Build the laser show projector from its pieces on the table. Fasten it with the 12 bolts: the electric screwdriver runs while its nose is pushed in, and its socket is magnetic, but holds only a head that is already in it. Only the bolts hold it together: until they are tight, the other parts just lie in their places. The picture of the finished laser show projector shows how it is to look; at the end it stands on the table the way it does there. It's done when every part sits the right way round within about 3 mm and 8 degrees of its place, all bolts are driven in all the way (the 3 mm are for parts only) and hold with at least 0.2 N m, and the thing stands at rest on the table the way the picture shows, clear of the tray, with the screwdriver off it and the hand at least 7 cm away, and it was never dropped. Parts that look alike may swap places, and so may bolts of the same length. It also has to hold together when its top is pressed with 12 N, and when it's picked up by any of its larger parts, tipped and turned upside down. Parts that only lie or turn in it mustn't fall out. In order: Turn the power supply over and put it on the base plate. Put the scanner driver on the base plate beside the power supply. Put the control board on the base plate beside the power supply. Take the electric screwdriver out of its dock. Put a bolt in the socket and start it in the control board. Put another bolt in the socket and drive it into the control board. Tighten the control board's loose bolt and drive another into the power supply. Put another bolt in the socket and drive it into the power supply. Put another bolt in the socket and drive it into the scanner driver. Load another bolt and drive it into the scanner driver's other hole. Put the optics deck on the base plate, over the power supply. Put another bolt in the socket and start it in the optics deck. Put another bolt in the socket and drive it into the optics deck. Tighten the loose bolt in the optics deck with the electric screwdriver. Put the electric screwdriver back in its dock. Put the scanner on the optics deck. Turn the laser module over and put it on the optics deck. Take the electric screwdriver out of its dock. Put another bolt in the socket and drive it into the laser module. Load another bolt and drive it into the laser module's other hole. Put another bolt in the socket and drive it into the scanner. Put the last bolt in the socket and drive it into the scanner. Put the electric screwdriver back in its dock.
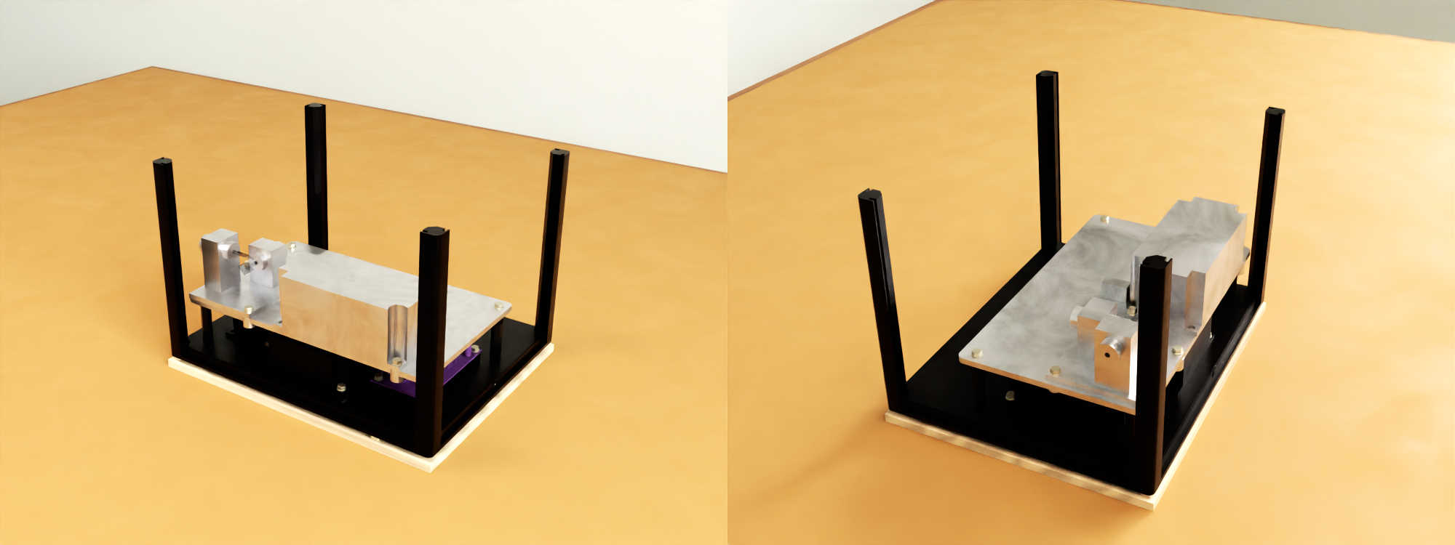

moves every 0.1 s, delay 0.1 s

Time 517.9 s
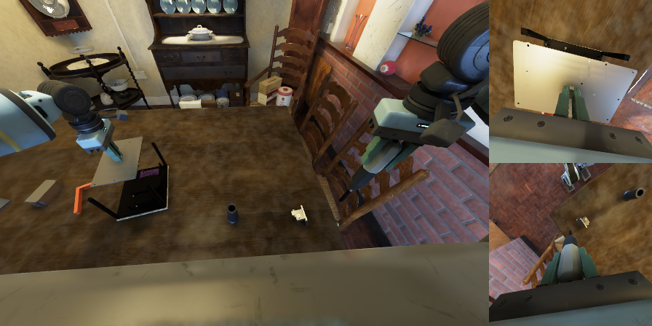C549 R573570306500600501405500530033e636543273 L394607341500600500527500404007e373546267

hold
hold
hold
hold
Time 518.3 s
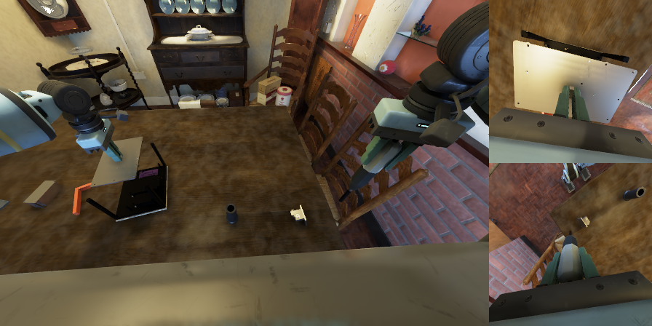C549 R572570306500600501405499530033e636543273 L394607341500600500527500404007e372546267

hold
hold
hold
hold
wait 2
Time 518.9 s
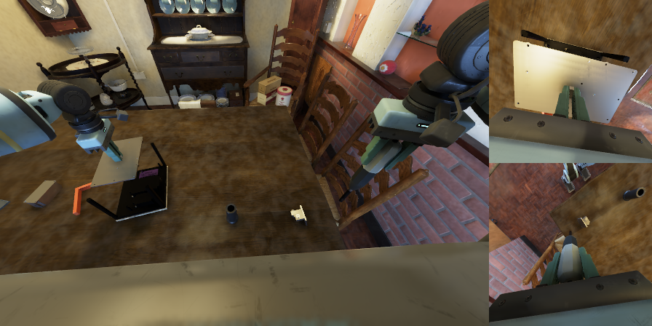C549 R572570306500600501405499530033e635543272 L394607341500600500527500404007e372546267

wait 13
L500503500
L500508500
L500516500
L499524500
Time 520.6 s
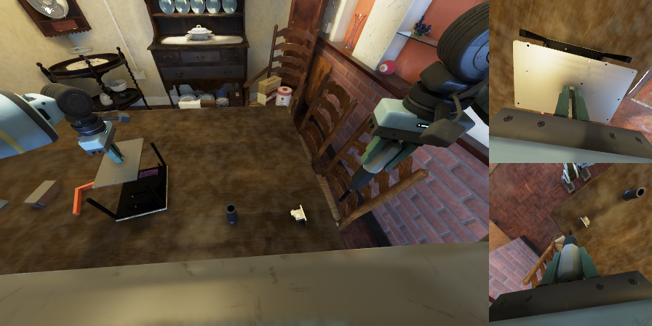C549 R572570306500600501405499530033e635543273 L394610341500600500527500404007e372547267

L498534500
L497541501501500500500
L498543501
L499541501e506515505
